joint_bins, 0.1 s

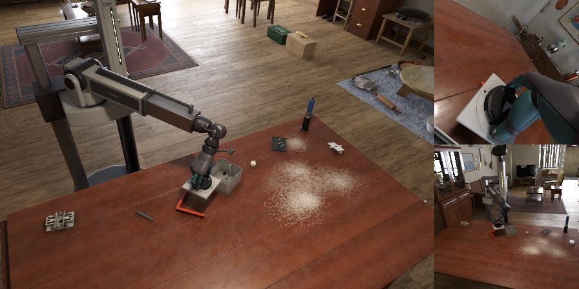R joints -37 83 202 -36 -92 97, 645 309 891, -7 -4 -100, 50 -87 0, 82, tips 15 -1 123, 24 97 121, 6 97 123, -7 29 64, -17 31 57. Torso joints 678. Base. Camera 1477 -110 1919, -65 38 -66, 48 88 3

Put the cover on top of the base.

122 129 133 128 125 128 185 128 128 128 128 128 128 128 128 128 128 128 128 128 128 128 128 128 128 128
